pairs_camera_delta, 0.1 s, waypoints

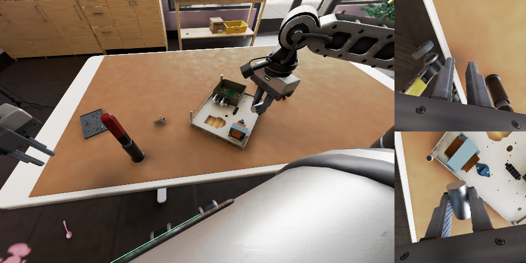R 199 -81 439, 0 59 81, -43 -73 53, 23. L -379 61 335, 0 58 81, 36 -76 54, 17. Base. Head -25 54. Camera 1239, 0 -59 -81

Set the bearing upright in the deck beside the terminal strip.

R: position x=-4 y=-1 z=+1 rotation rx=+0.0 ry=+0.0 rz=-0.1 grip=-13 | L: position x=-2 y=+2 z=-2 rotation rx=+0.2 ry=-0.4 rz=-0.5 | base forward=+36 left=-2 turn_left=-6.2 | head pan=+0.1 tilt=+0.0
